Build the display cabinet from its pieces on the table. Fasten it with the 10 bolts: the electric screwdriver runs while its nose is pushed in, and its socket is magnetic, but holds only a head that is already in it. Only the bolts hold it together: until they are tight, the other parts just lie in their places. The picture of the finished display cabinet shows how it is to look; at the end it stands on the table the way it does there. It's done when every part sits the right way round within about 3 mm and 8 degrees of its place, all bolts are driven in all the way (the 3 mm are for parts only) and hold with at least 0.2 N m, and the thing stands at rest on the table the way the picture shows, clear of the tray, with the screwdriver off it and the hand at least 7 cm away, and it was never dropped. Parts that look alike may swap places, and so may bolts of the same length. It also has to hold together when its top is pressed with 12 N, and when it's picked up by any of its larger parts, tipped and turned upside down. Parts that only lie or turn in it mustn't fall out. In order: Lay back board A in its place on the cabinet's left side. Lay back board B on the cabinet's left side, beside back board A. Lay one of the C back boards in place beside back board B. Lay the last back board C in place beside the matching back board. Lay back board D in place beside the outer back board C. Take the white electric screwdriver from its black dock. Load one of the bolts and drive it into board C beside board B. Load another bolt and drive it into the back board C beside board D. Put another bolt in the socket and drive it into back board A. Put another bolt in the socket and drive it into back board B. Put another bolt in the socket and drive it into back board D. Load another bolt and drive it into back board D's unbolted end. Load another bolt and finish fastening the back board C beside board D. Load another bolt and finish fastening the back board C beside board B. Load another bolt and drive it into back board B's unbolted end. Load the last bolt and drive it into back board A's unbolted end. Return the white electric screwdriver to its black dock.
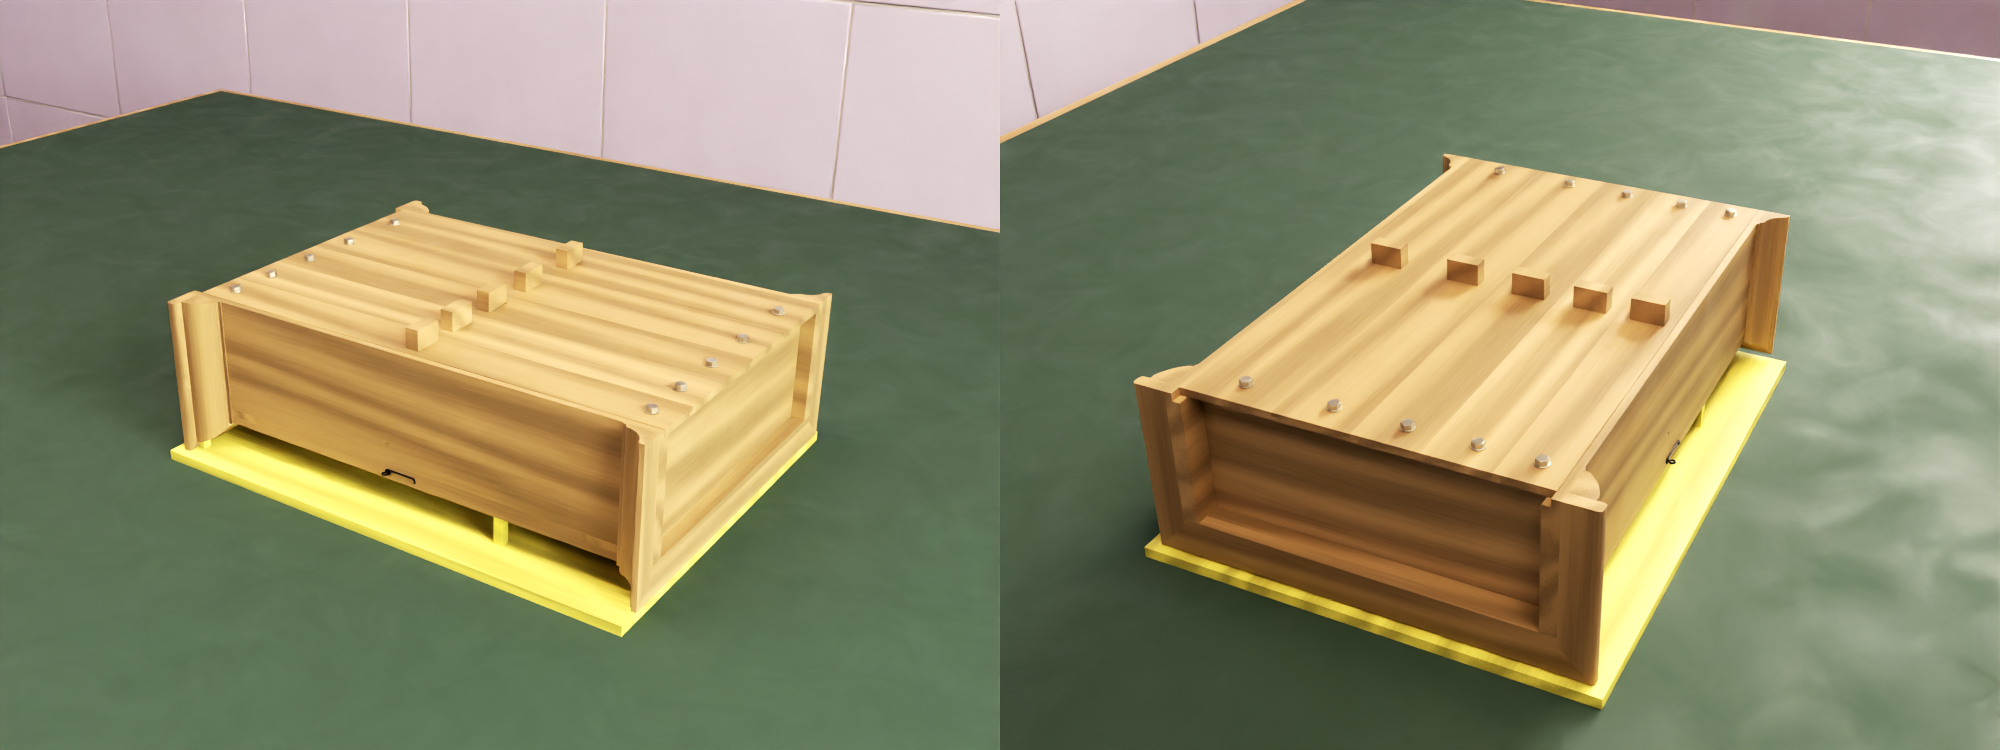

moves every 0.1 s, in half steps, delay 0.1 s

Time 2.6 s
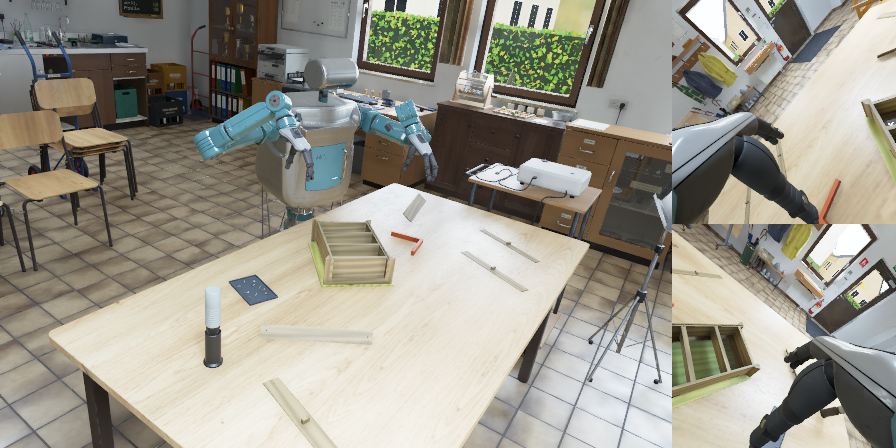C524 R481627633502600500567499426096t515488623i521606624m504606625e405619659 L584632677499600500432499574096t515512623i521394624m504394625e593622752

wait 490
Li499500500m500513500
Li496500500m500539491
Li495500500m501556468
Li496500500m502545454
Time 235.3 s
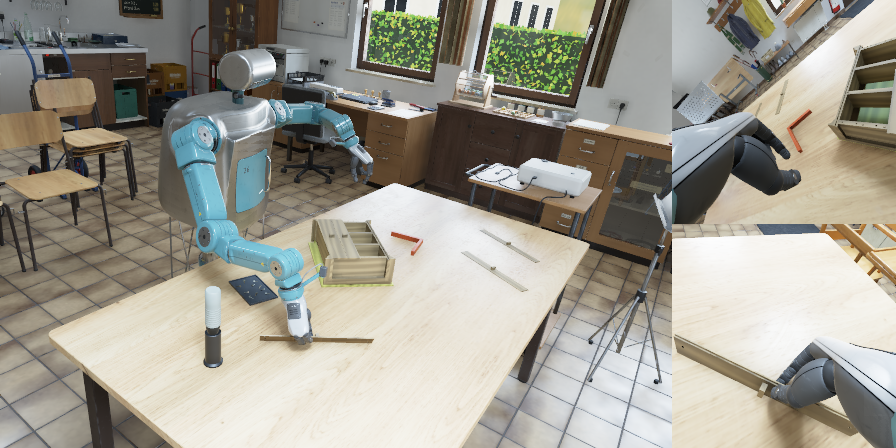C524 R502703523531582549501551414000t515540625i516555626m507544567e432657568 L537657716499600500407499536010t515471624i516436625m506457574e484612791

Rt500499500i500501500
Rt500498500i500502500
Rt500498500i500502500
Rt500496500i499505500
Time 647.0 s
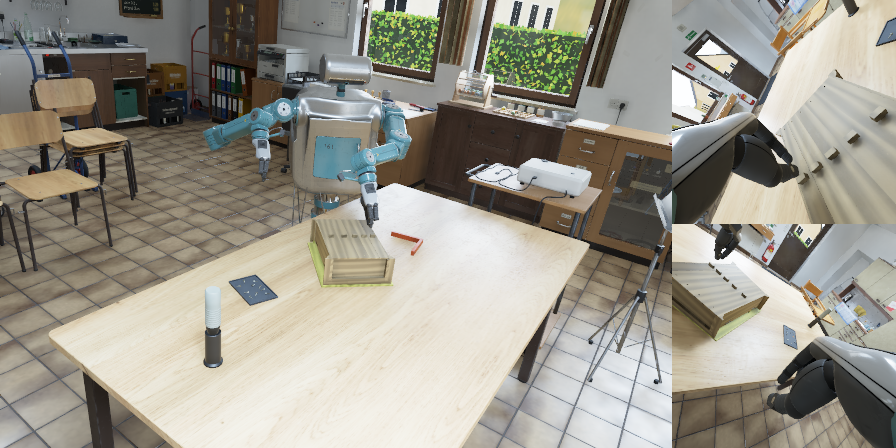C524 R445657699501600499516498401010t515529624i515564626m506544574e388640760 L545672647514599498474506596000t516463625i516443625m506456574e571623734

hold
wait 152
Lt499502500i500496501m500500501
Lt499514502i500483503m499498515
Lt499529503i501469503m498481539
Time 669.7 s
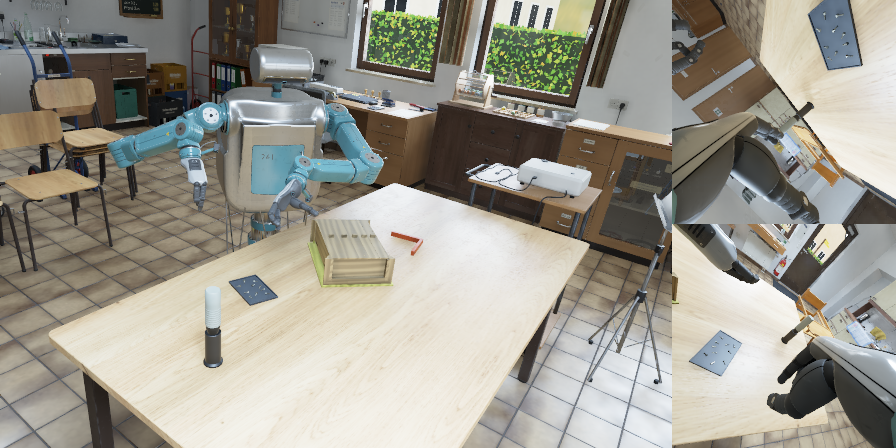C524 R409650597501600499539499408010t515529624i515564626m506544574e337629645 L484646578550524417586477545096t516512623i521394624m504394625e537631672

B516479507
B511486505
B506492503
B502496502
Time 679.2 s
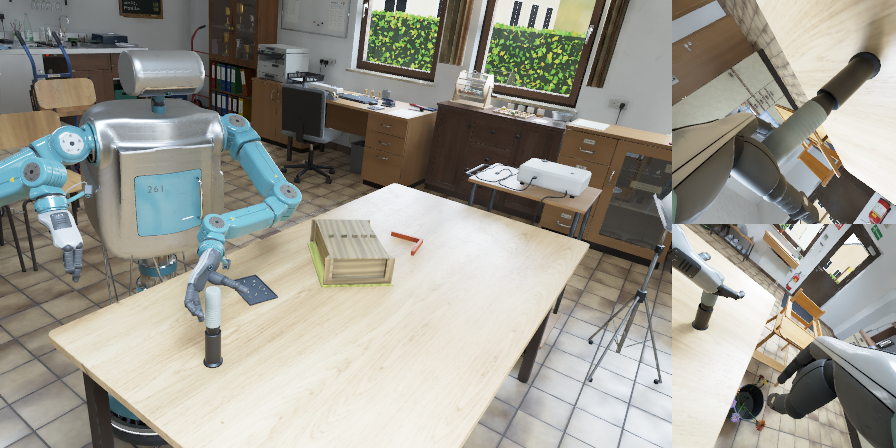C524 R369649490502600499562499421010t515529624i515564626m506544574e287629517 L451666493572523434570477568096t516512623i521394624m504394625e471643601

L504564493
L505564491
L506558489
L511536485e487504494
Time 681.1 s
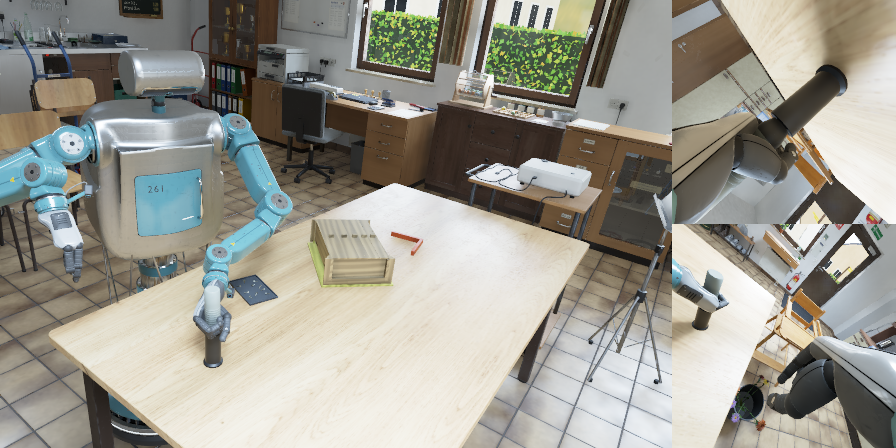C524 R369649490502600499562499421010t515529624i515564626m506544574e287629517 L454682489572523434570476568000t534443609i520462578m505460577e466648601

Li501493484m500500488
Lt500493494i501495483m500500487
L492496498t499494494i501492481m500499486
L496488494t498493495i501493482m500499485
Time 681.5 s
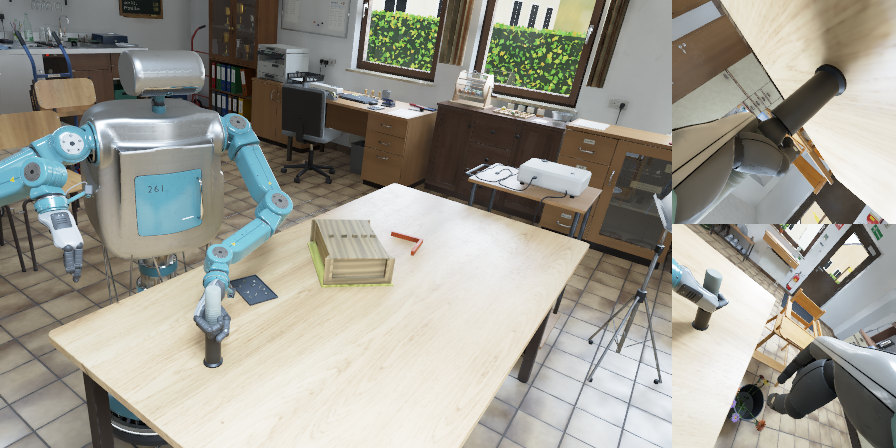C524 R369649490502600499562499421010t515529624i515564626m506544574e287629517 L455682489572523434570476567000t535437602i520462577m505461576e466648601

L496474494m500498484
L495458496t498493496i500493481m500497483
L497444501t498493496m500497482
L499434504t498492496i500493480m500496481
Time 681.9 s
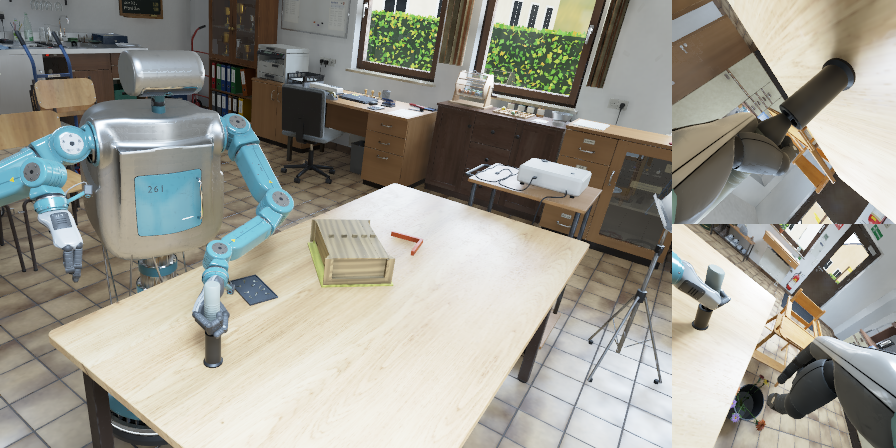C524 R369649490502600499562499421010t515529624i515564626m506544574e287629517 L454676489571523434570476567000t535436601i520462577m505461575e468644600

L501428503m500496480
L502428501i500493479
L500436500m501496479
L500444500t498491495i500493479
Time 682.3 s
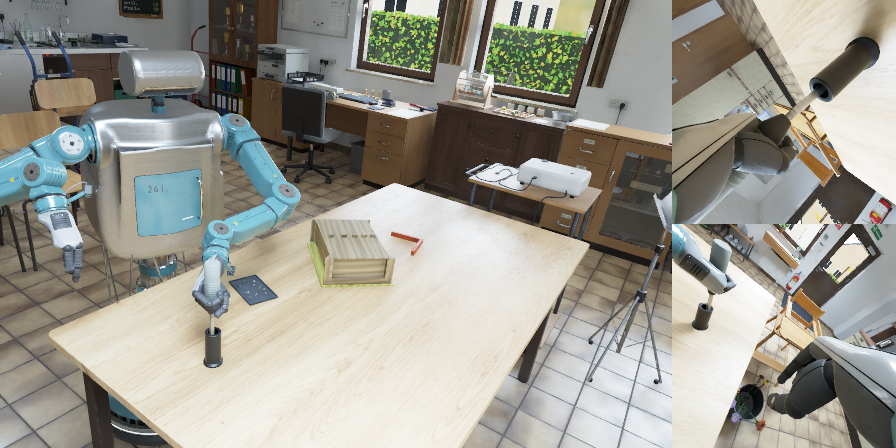C524 R369649490502600499562499421010t515529624i515564626m506544574e287629517 L454661489571523434570476567000t535436602i520463576m505462575e472637598

L501458498m501496479
L499472497i500493478m500496478
L496486499
L498492499m500496477
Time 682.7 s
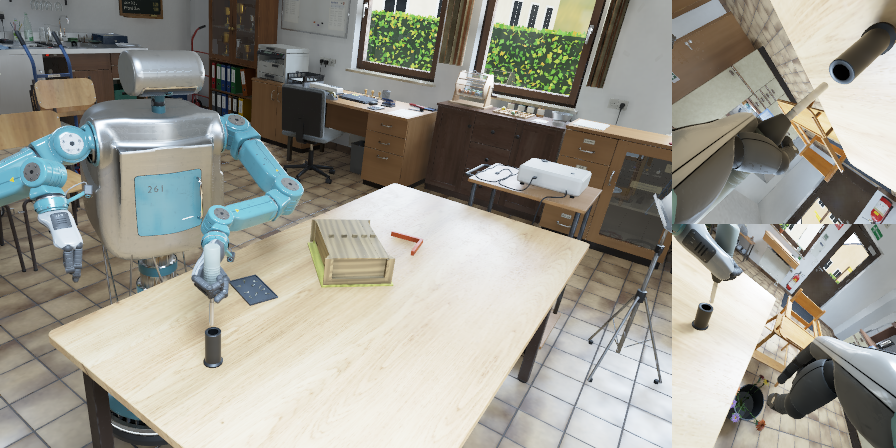C524 R369649490502600499562499421010t515529624i515564626m506544574e287629517 L454653489572523434570477568000t535436603i520463576m505463574e473634597

Lt498490494i500493478
Li500494477
Lt498490493
Lm500496476
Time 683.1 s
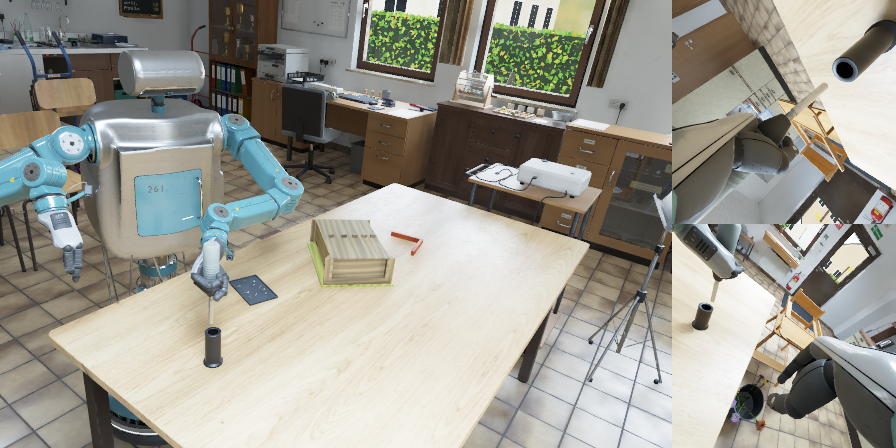C524 R369649490502600499562499421010t515529624i515564626m506544574e287629517 L454653489572523434570477568000t535436603i520464575m505463574e473634597

Li500493477
Lt497489493i500494476
hold
Lt497489492m501495476
hold
hold
Lt498489492
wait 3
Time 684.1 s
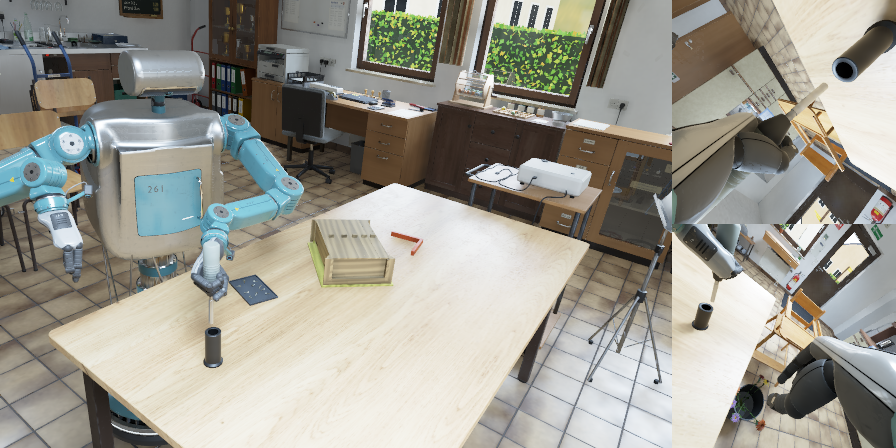C524 R369649490502600499562499421010t515529624i515564626m506544574e287629517 L454653489572523434570477568000t535435602i520464575m505464574e473634597

hold
hold
Lt498489492
Lm500495476
hold
hold
hold
hold
hold
Lt497489493
hold
Li501493476
hold
hold
Lt498489493
hold
Li500493476
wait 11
Lm501495476
Lt497489493
hold
hold
hold
Lt497489492
Lm500495476
hold
hold
hold
hold
hold
hold
hold
hold
hold
Lt498490493
hold
hold
hold
hold
Lt498490493
hold
hold
hold
hold
Rt500496501i500507501
Rt499483503i499520502
Rt500470501i500533500 Lt499490493
Rt500466498i500533497
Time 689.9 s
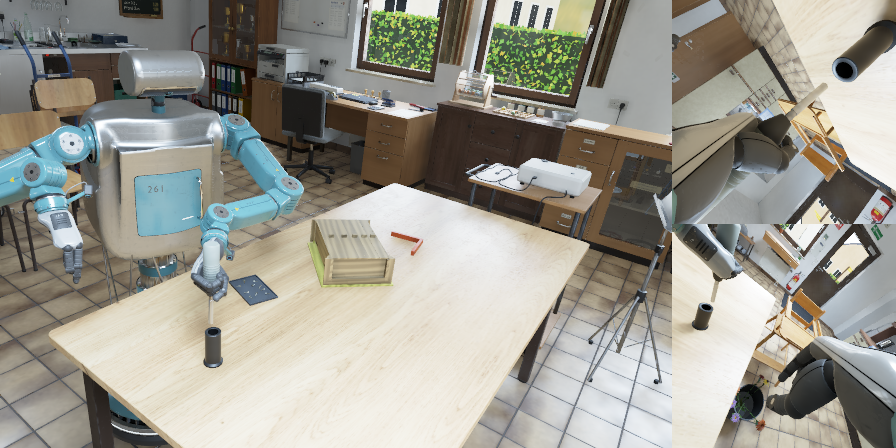C524 R369649490502600499562499421027t515519626i514578628m506544574e287629517 L454653489572523434570477568000t535435602i520464575m505464573e473634597

Rt500474496i501521496
Rt500486497
hold
hold
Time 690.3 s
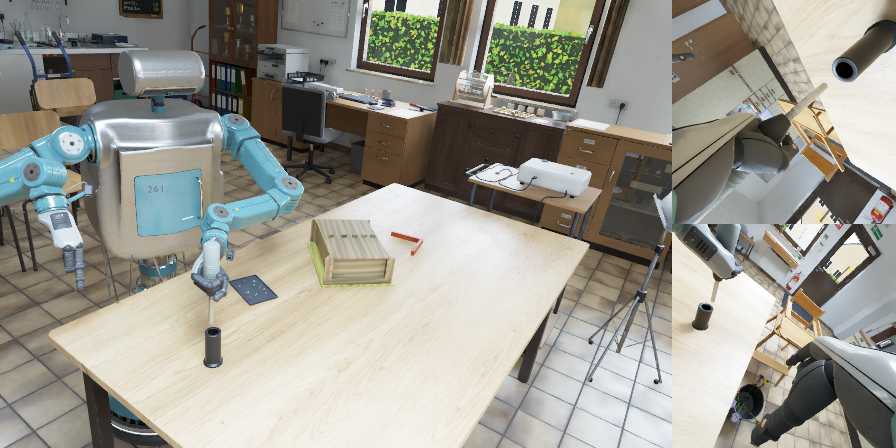C524 R369649490502600499562499421071t515489623i515605624m506544574e287629517 L454653489572523434570477568000t536435602i520464575m505464573e473634597

Ri500501500
Lt498491494
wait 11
R511508506503498499500t500510501i500494501 L499490502e505486497
R530522516507492498500t500515501i500488501 L499472504
R552538528511488497500t500514498i500488500 L502458507
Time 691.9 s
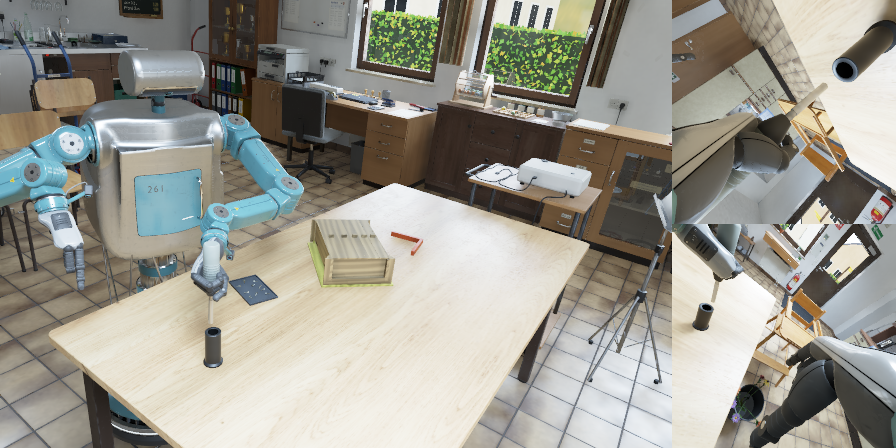C524 R371651491502600501563499422063t515494624i515599626m506544574e290631516 L454652489572523434570476568000t536435602i520464575m505464573e474632597

R568550537516484497500t500511493 L507448511503500503500
R574554545516482497500t501512486i500492490 L516448516
R575550554514482496500t501511485i501488482 L526452523
R570548561514482496500t501510489i501490484 L532458530502500501500
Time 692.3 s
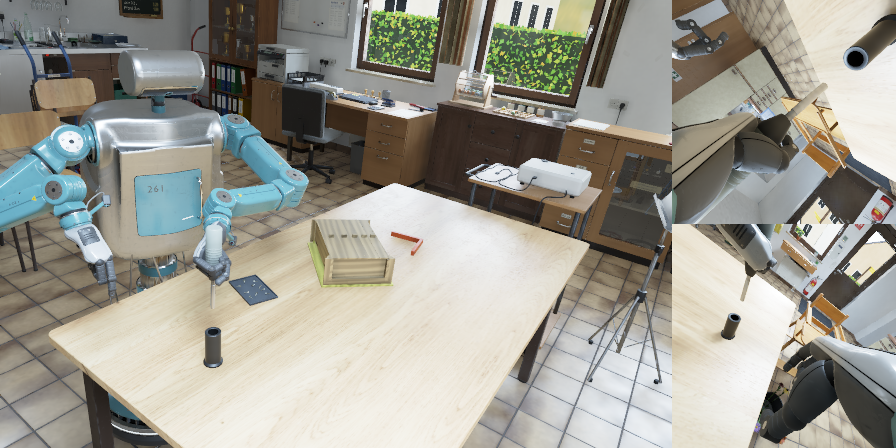C524 R386661500503599512572506431037t516512614i515584620m506544574e303643515 L456641492571524434570476567000t536435602i520464575m505464573e479626599

R567546566512480496500t501512495i501491492 L533458534504498501500
R564544569509480497500i501490498 L531456533504498501500t497491494i500493476
R562542573508482496500t501511500i501488500 L530458531
R562542573508482496500t501507500i502488500 L531458533504500501500
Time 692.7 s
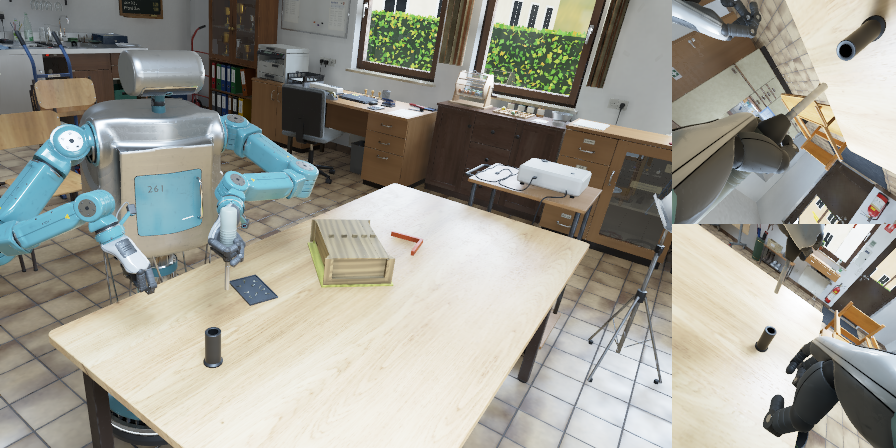C524 R400671514503598521581510442018t517524607i517571608m506544574e315652517 L463632499572525435570476567000t536435602i520464575m505464573e486620605

R561540577506482496500i501495500 L531458535
R558536580504482495500t500503499i500495499 L529456535
R553532581504480495500t500499499i500498499 L531460533504498501500
R553528583504480495500t500497499i501495499m500500499 L531460533t498491494e523466533
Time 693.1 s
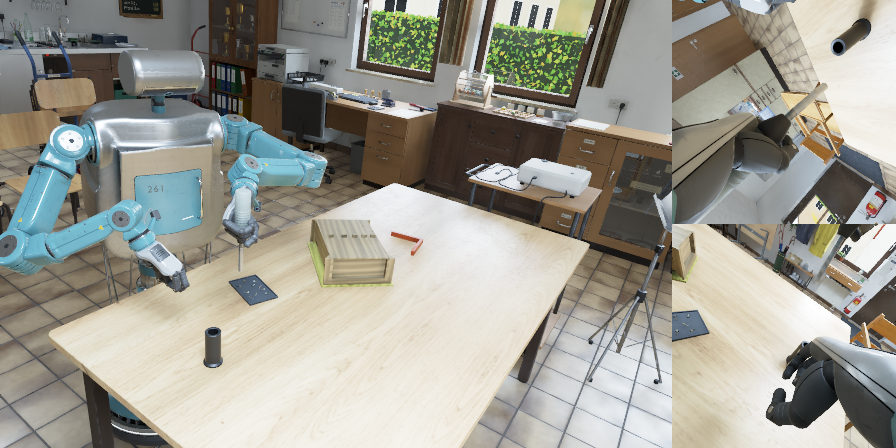C524 R414679531503597525589509455007t517531607i518562608m506543574e327660522 L470623506571526435570475567000t535435602i520464575m505464573e492615612

R551528588502482494500t500500498i501494498m500500497 L531458535
R550528590500482494500t500503499i501494498 L528460537504500501500
R548528592500480494500t500504499m500500497 L530460537
R544530590500480494500t500503499m500500497 L533460534
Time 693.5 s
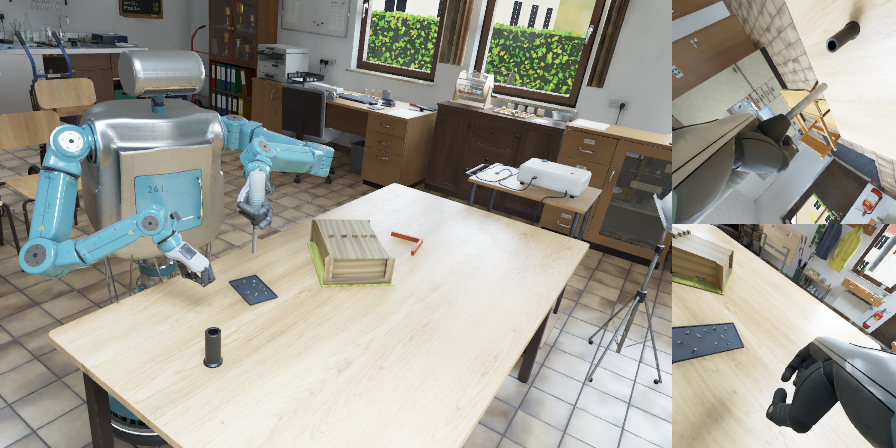C524 R425686550503596527595506468003t517532605i519556606m506543571e338666530 L476615514572527436570473567000t535435602i520464575m505464573e496608620

R543530594499480491500t500501501i499505502m500500502 L533460534504500501500
R544532597499482491500t500501501m500500502 L533458534
R543532598499482491500t500500502 L531458533504498501500
R546530597497480489500m500500502 L531458533
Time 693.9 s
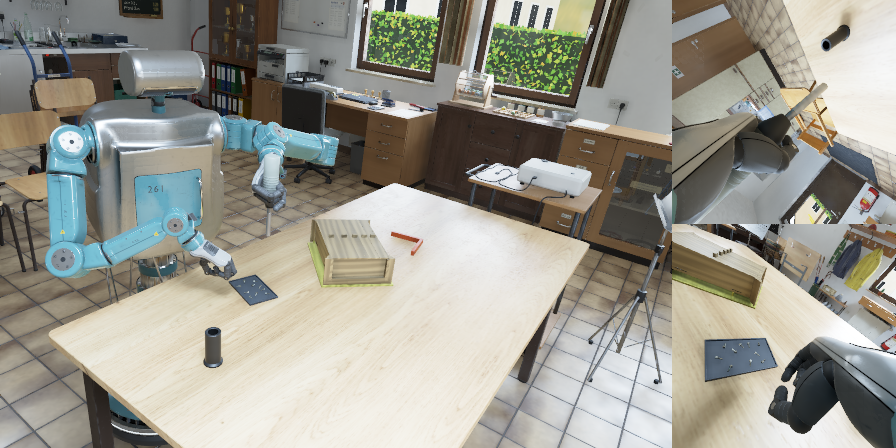C524 R435693571504596526598501482003t517534606i518560607m506543572e347670540 L484606521572528436570473566000t535435602i520464575m505464573e499603628

R548528596497480489500 L529458533
R542532583499482491500m500500502 L526470530504500501500m501494476
R531536565499486491500 L524492523t499491494
R516538541500492494500 L517510514
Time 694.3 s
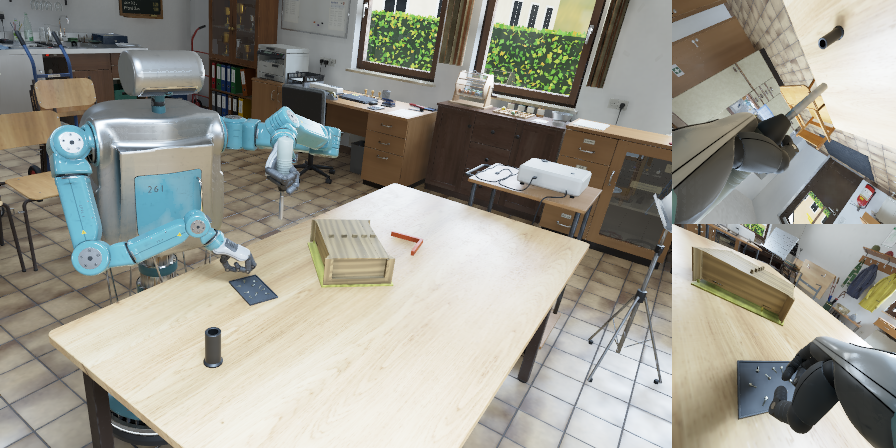C524 R445700590507597525600494496004t517533607i518560608m506543574e355672549 L490599528572529437570472566000t535435602i520464575m505464573e500600635

R503538518 L506516506
R497528503 L499512502
L499506502
hold
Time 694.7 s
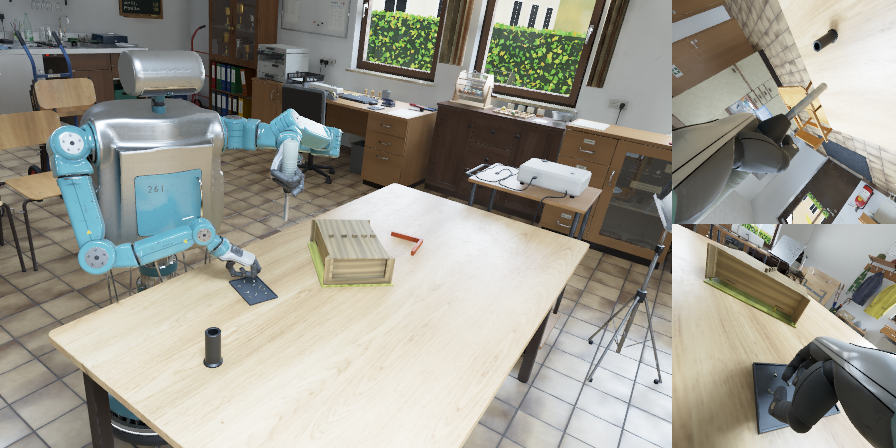C524 R446706593508596525600492499004t517533607i518561608m506543574e354673552 L491602529572529437570471566000t536435602i520465574m506464573e501602636

R500500500
hold
hold
Lt498491494
hold
hold
hold
hold
Lt497491495
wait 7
Lt498490493
hold
Li501493476
hold
hold
hold
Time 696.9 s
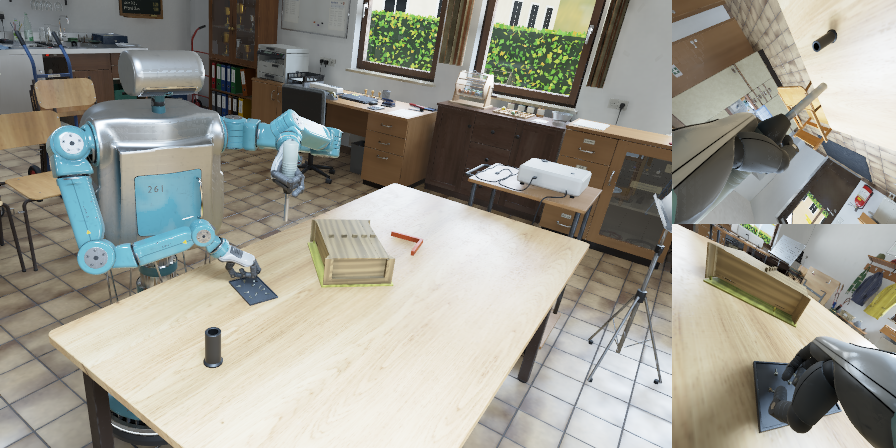C524 R446706593508596526600492498004t517533607i518561608m506543574e354673552 L492603529572529437569471566000t536435602i520465574m506464573e501602636

Lm500494476
hold
hold
hold
hold
Lt498491494i500493476
hold
hold
hold
hold
hold
hold
hold
hold
hold
hold
hold
Lm501494476
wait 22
Lm500494476
hold
Li501493476
hold
hold
hold
hold
hold
hold
hold
Li500493476
hold
hold
hold
hold
hold
Lm501494476
hold
hold
hold
Lt497491494
hold
hold
R499504502
R499508504
R499510504
R499510502
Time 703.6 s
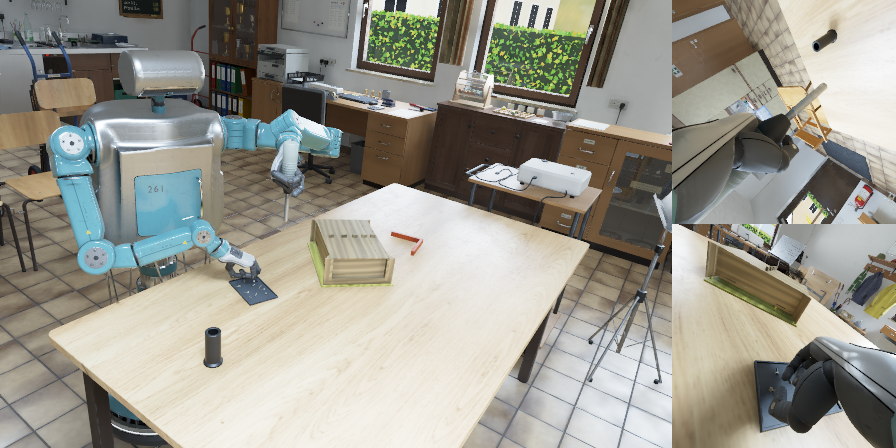C524 R446707594508596526600492498004t517533607i518561608m506543574e353673552 L492603529572529437569471566000t536435602i520465574m506464573e501602636

R500510500499498497500e500498494
R501512498 Lt498491494
R499512497500500500500
R498510499
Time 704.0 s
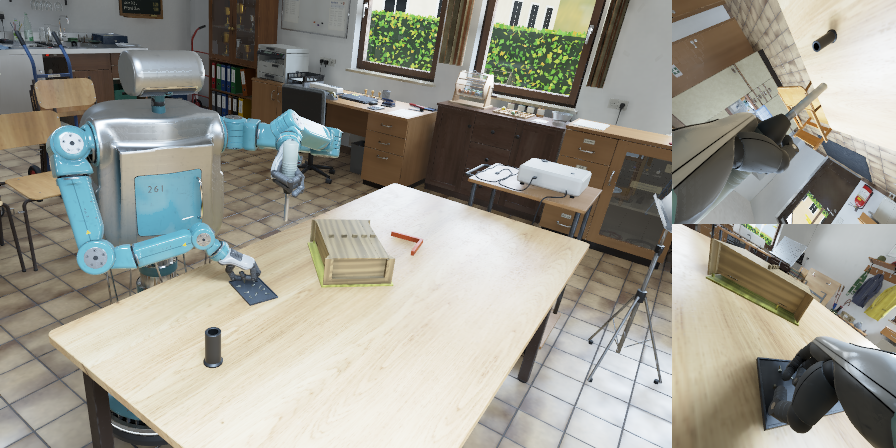C524 R446710594509596525600491499004t517533607i518561608m506543574e353673551 L492603529572529437569471566000t536435602i520465574m506464573e501602636

R500508500
R500506500
R500506500
hold
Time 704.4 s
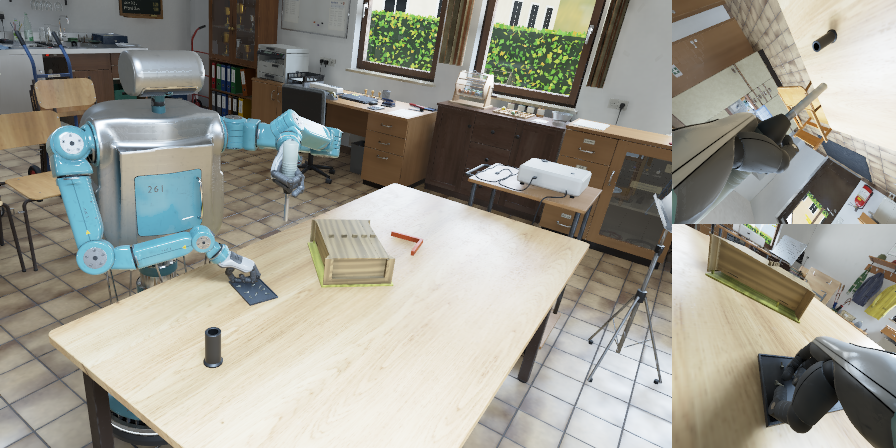C524 R446711594509596525600491499004t517533607i518561608m506543574e353673552 L492602529572529437569471566000t536435602i520465574m506464573e501602636

R500500500
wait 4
Li501493476
Lm500494476
hold
Rt500504500i500496500
R498502499i500495500
R498504499t500504500
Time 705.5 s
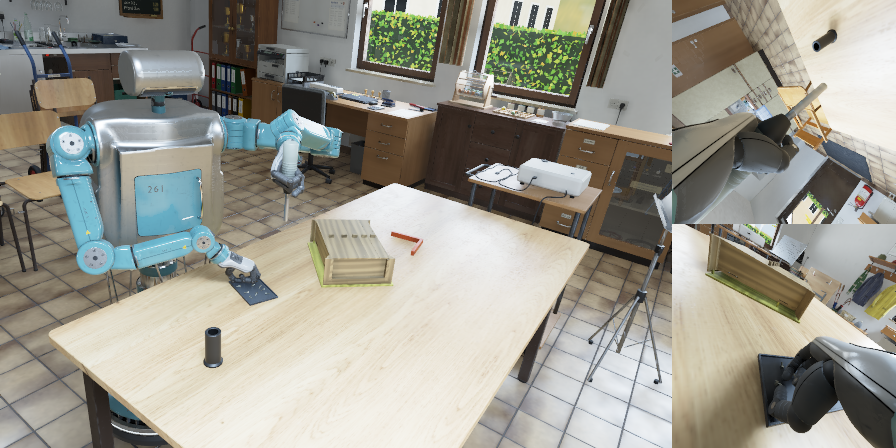C524 R446711594509596525600491499001t518535606i518559608m506543574e353673552 L492602529572529437569471566000t536435602i520465574m505465573e501602636

Ri501495500
Ri501495500
Rt500501500i501495500
Rt500502501
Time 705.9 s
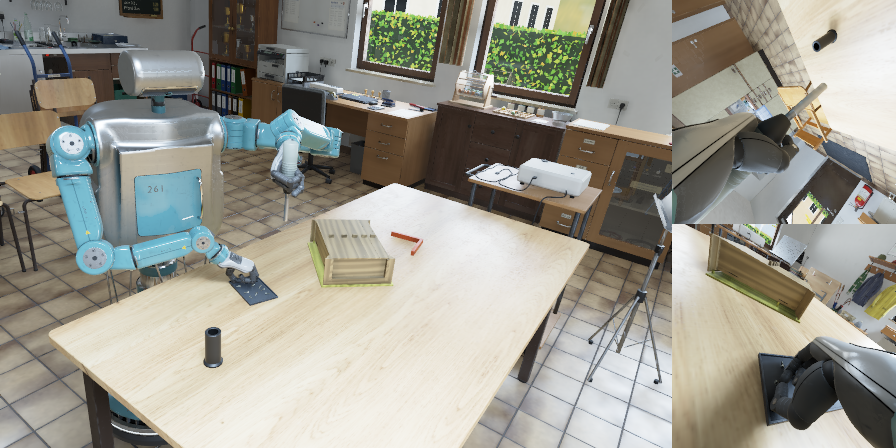C524 R446712594509596525600491499000t518539606i519553608m506543574e352673552 L492602529572529437569471566000t536435602i520465574m505465573e501602636

Rt500500501i500499500
Rt500500499i500498498m500500499 Li500493476
Rt500501499i500497498m500500497
R500500500t500502499
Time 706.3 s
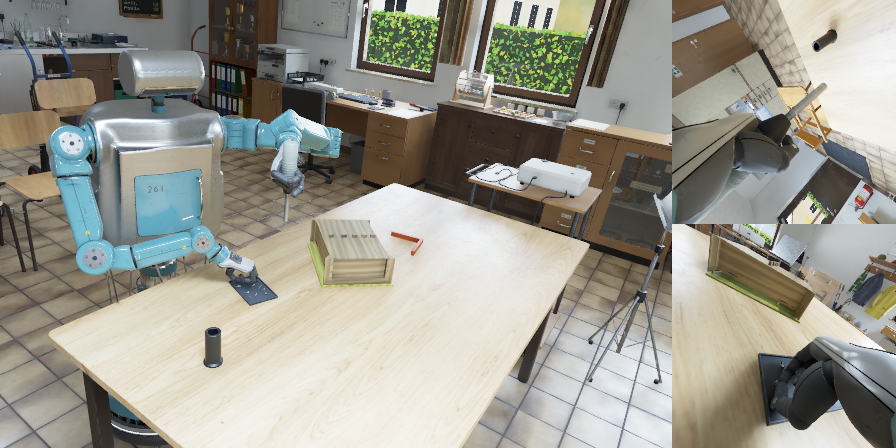C524 R446712594509596525600491499000t518539606i519552608m506543574e352673552 L492603529572529437569471566000t536435602i520465574m505465573e501602636

R500492500m500500497
R500486500m500500497
R500480500m500500497
R497480501i501497498m500500497
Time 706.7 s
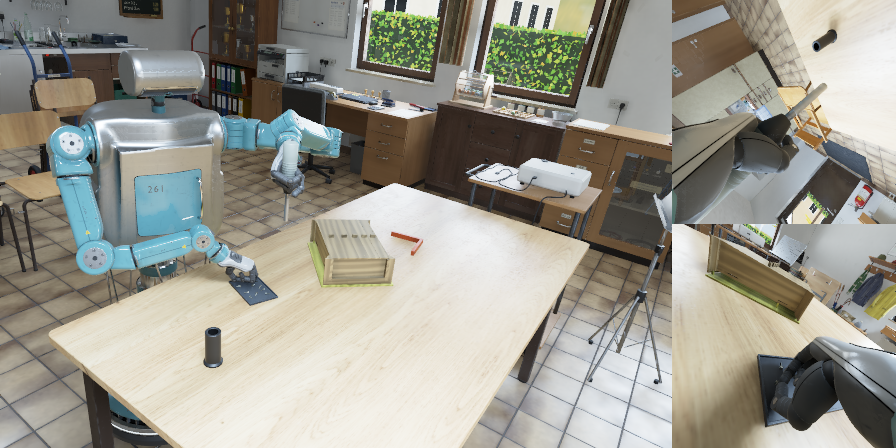C524 R446710594508596525600491499000t518539606i519551608m506544570e353673551 L492603529572529437569471566000t536435602i520465574m505465573e501602636

Rm500500497 Lm501494476
Rm500501498
hold
R500500500
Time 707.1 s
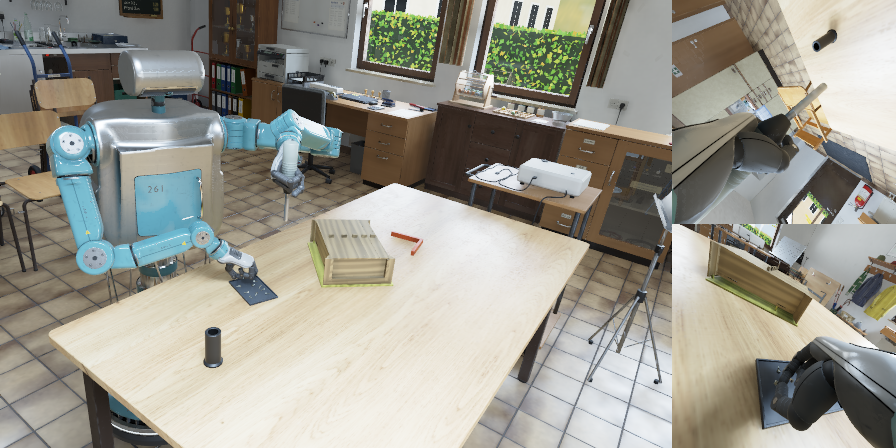C524 R445708594509596525600491499000t518539606i520551608m506544566e353673551 L492602529572529437569471566000t536435602i520465574m506465573e501602636

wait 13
Lt498491494
hold
hold
Li501493476
hold
R503498499
R512492489508506494500 L500498500
R526486477520512492500i500497499 L501496498
R538478468529516488500
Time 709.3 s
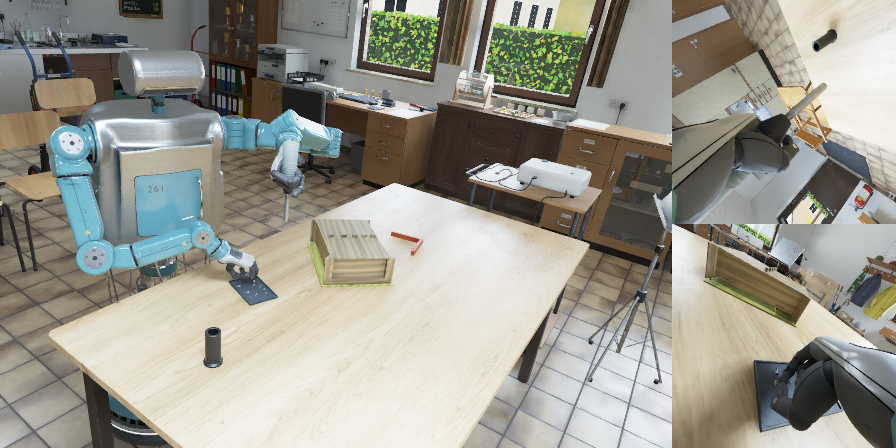C524 R447707592512595529599489496000t518539606i520551608m506544566e352673551 L492602529572529437569471566000t536435602i520465574m506465573e501602636

R549468461535518484500t500503498 L500498500
R552464456537520483500
R553460454539518483500
R550456451541516484500 L499500502m500494476
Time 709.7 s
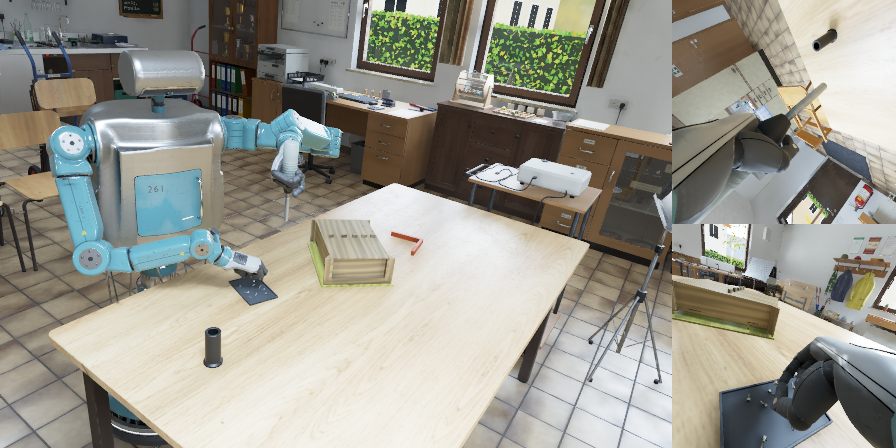C524 R459699584527582550596482479000t518538606i519551608m506544566e353672548 L492602529572529437569471566000t536435602i520465574m506465573e501602636

R545452447541516484500 L499502502500498500500
R540452448541514484500 Li500493476
R536450449543510485500
R531452449542508487500
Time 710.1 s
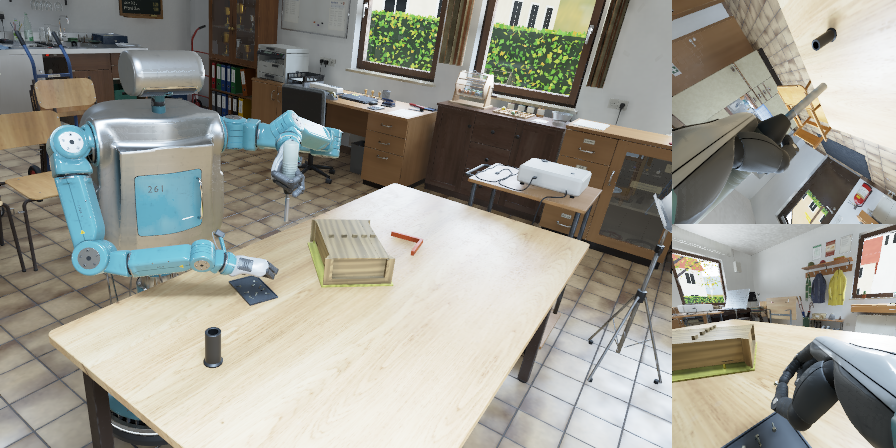C524 R469688574542560569591480463000t518538606i519551608m506544566e356669543 L492603529573528437569471567000t536435602i520465574m505465573e501602636

R528454446544508487500 L500500500
R527452444544506487500
R528448442544504487500 L500500500501498503500
R526448441546502488500 L500500500
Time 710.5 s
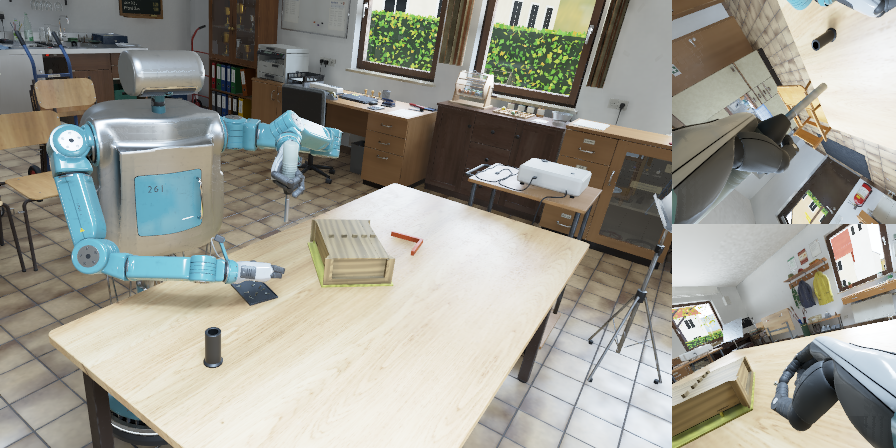C524 R475676562550531581587485453000t518539606i519551608m506544566e360666541 L492603529573529438569471567000t536435602i520465574m505465573e501602636

R523450438546500488500e538484506
R517450436546498488500e535472488
R513450435544496489500e535466478
R511456442537496491500
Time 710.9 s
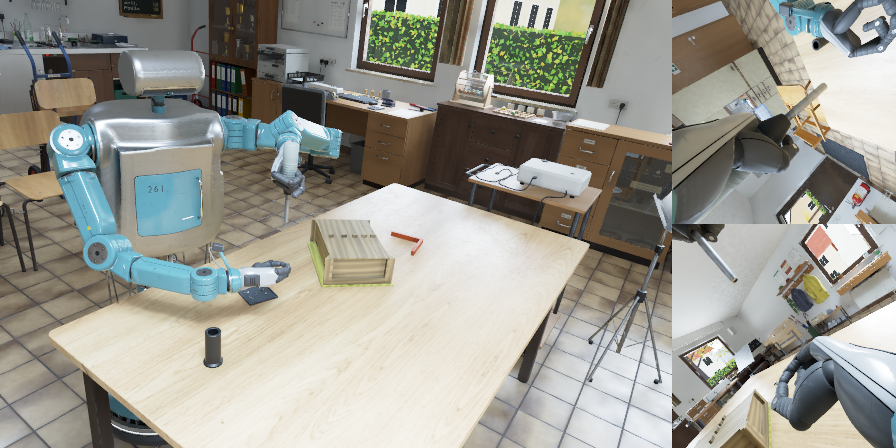C524 R480664549550497586586494450000t518539606i519551608m506544566e368660539 L492603529573529438568472567000t536435602i520465574m505465573e501602636

R508466456528496492500e530468485
R506480477516498497500 L499498502
hold
hold
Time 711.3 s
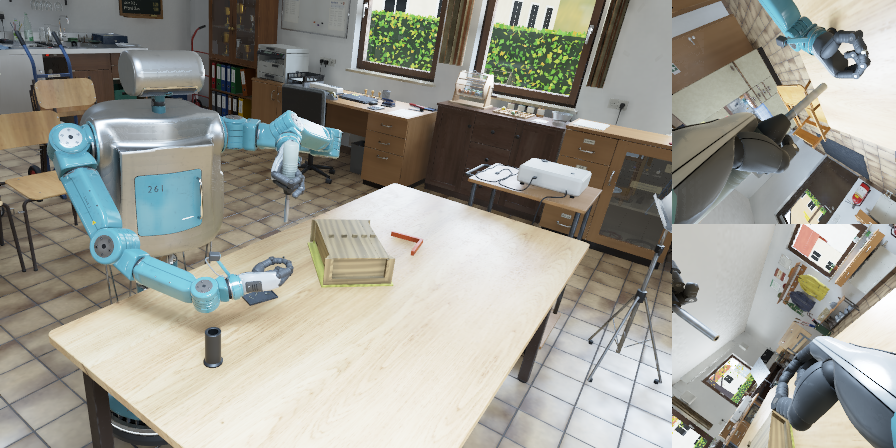C524 R481657541548480586587499451000t518539606i519551608m506544566e373656537 L492603529573529438568472567000t536435602i520465574m505465573e501602636

hold
hold
hold
hold
hold
Lm501494476
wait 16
Rt501503499
hold
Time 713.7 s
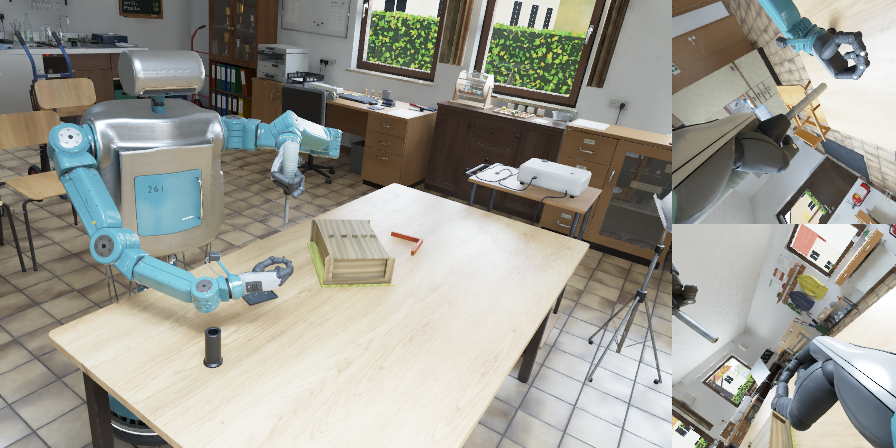C524 R481657541548480586587499451000t518539606i519551608m506544566e373656537 L492603529573529438568472567000t536435602i520465574m506465573e501602636

hold
hold
hold
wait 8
L500504500502502501500
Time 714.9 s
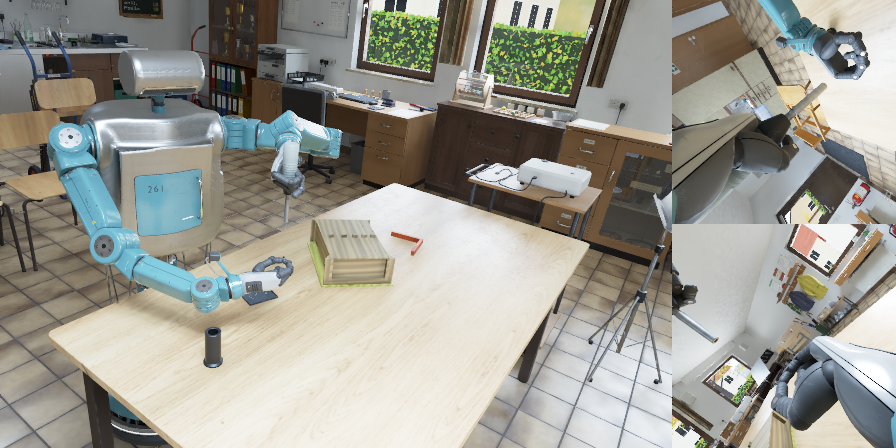C524 R481657541548480586587499451000t518539606i519551608m506544566e373656537 L492603529573529438568472567000t536435602i520465574m506465573e501602636

L499514497500506500500
L497526497500512500500
L495538496502516501500
L493546496502520501500
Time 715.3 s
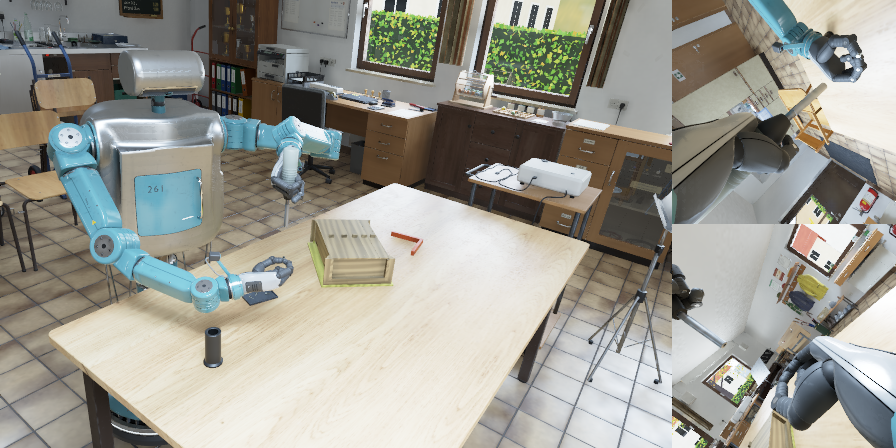C524 R481657541548480586587499451000t518539606i519551608m506544566e373656537 L491609528568529433573471562000t536435602i520465574m506465573e501605638

L493548496500522500500
L493546496499522502500m500494476
L492544498501520503500
L494534500502516501500
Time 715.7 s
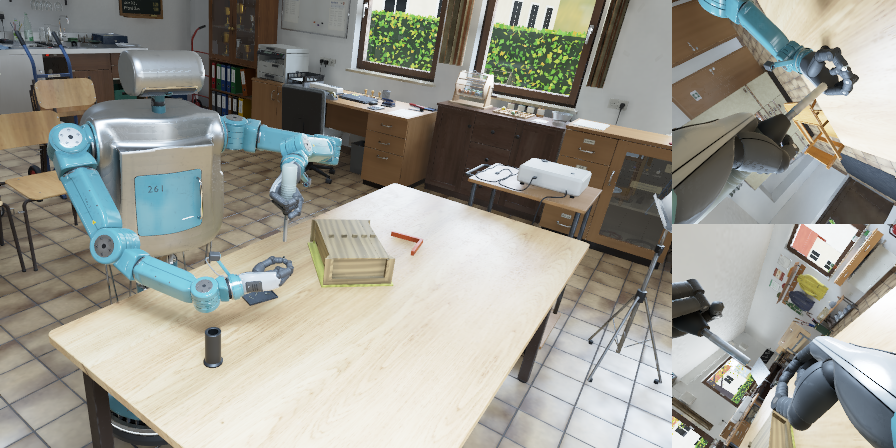C524 R481657541548480586587499451000t518539606i519551608m506544566e373656537 L489619527557529423582472550000t536435602i520465574m505465573e501610642

L494522500500510500500
L496510501502506501500
hold
L500498500
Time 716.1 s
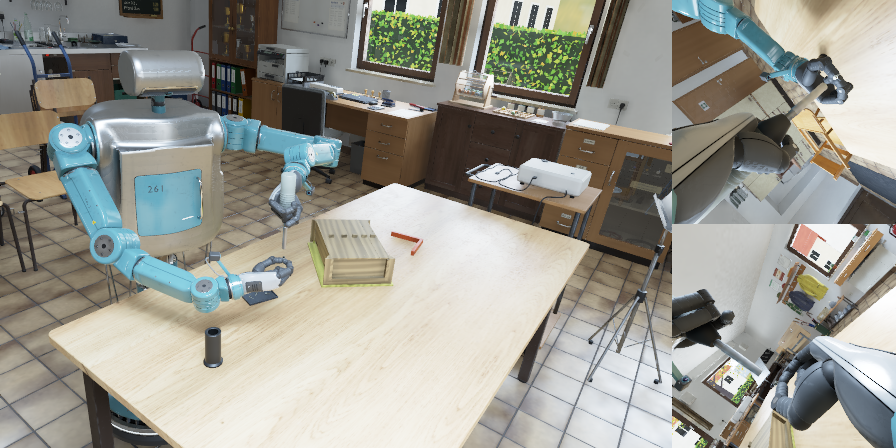C524 R481657541548480586587499451000t518539606i519551608m506544566e373656537 L488622527553528420584471545000t536435602i519465574m505465573e501611643

hold
Lt497491494
hold
Li501493476
Rt500503498
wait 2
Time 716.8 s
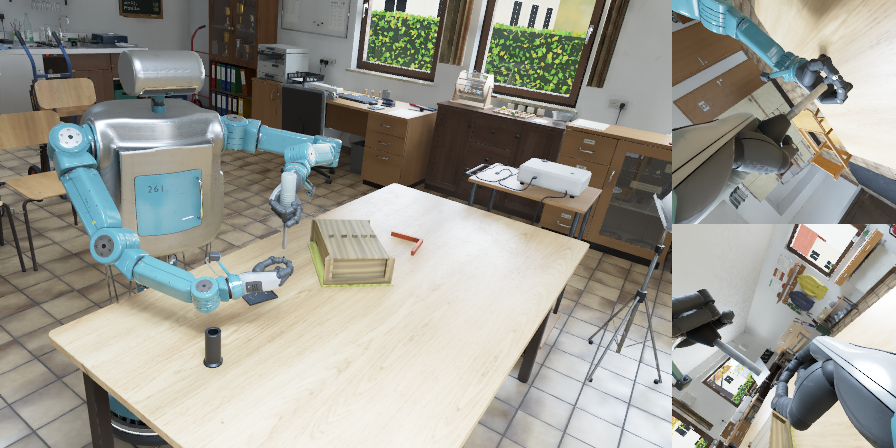C524 R481657541548480586587499451000t518539606i519551608m506544566e373656537 L489622527553528420584471545000t536434602i520465574m505465573e501611643

hold
Lm501494477
hold
hold
hold
hold
hold
hold
hold
hold
hold
hold
hold
hold
hold
hold
Lt498491494
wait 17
L500500500
L502512501500496500500
L504522501502494501500
